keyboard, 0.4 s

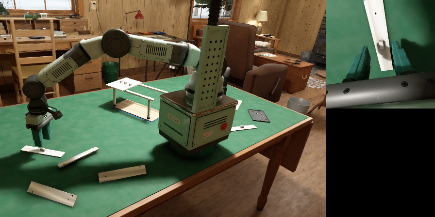R -429 573 853, 0 100 0, -17 0 -99, 42. Camera 1392, 3 42 90, 100 -8 0

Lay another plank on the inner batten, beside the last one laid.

> f13 s1 x20
